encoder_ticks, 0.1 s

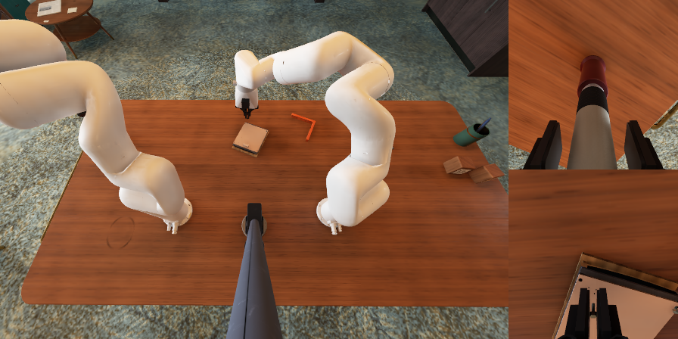R joints 33 32 6 94 -2 55 43, 522 37 97, -4 0 -100, -7 -100 0, 5. L joints 12 17 -60 110 17 62 -22, 437 674 198, 0 0 -100, -53 85 0, 52. Camera -100 0 786, 42 0 -91, 0 -100 0
2424,2417,2117,3120,2021,2679,2540,5,2186,2241,1370,3305,2237,2750,1794,52

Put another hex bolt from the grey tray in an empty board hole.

2435,2455,2117,3107,2012,2646,2548,0,2185,2241,1371,3304,2238,2751,1794,51
